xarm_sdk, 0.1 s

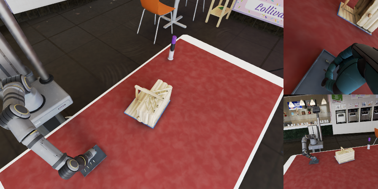R 525 52 19, -26 -2 -97, 4 100 -3, 0, tips 15 33 90, 16 45 91, 5 36 58. Base. Camera 922 12 946, -41 46 -79, 74 67 1
arm.set_servo_cartesian([524.6, 52.2, 19.4, -178.3, -15.0, 177.4])
arm.set_gripper_position(0)
arm.move_thumb(14.8, 33.5, 89.8)
arm.move_index(15.8, 44.6, 91.3)
arm.move_middle(5.2, 36.5, 57.5)
base.move(0.0, 0.0, 0.0)

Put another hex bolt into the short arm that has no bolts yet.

arm.set_servo_cartesian([524.8, 53.5, 22.1, -178.4, -14.7, 177.4])
arm.set_gripper_position(6)
arm.move_thumb(14.8, 34.4, 89.5)
arm.move_index(15.8, 42.5, 90.0)
arm.move_middle(4.9, 36.7, 57.3)
